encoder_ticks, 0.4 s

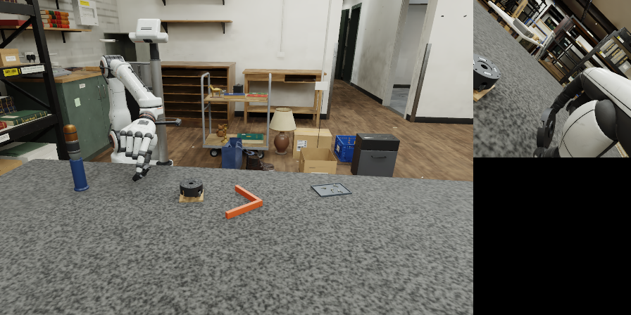R joints -45 -8 121 -90 41 77, 565 310 72, 48 -3 -88, 86 20 47, 44, tips 20 23 176, 22 112 178, 9 64 89, -15 61 79, -31 59 72. Torso joints 180. Base. Camera 1464 726 487, -93 -10 -36, -11 99 1
1537,1955,3426,1026,2516,2925,44,20,23,176,22,112,178,9,64,89,-15,61,79,-31,59,72,180,0,0,2048

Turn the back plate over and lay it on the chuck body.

1541,1949,3420,1055,2546,3070,29,22,45,173,23,91,175,9,64,89,-15,61,79,-31,59,72,180,0,0,2048
